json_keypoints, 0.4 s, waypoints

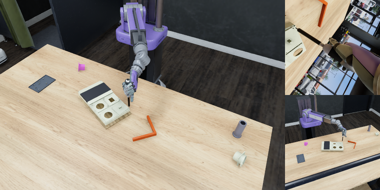R 744 316 198, 77 -57 -27, 56 82 -14, 0, tips 65 96 79, 21 44 85, 5 35 81, -11 33 77, -28 41 74. Base. Camera 1430 808 1021, -63 -33 -71, -47 88 1
{"arm": {"points": [651.6, 384.1, 230.5, 738.9, 307.4, 199.1, 750.0, 323.7, 196.3], "thumb": [65.4, 96.1, 78.6], "index": [21.4, 43.7, 85.4], "middle": [5.5, 35.1, 81.0], "ring": [-10.7, 32.9, 77.1], "little": [-28.2, 40.7, 74.3]}, "base": [0.0, 0.0, 0.000]}

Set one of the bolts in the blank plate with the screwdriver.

{"arm": {"points": [653.7, 378.6, 230.3, 740.9, 301.9, 198.4, 752.0, 318.3, 195.6], "thumb": [64.8, 95.3, 80.4], "index": [21.4, 42.1, 80.6], "middle": [5.4, 34.8, 76.1], "ring": [-10.7, 32.4, 72.4], "little": [-28.2, 40.3, 73.1]}, "base": [0.0, 0.1, 0.000]}
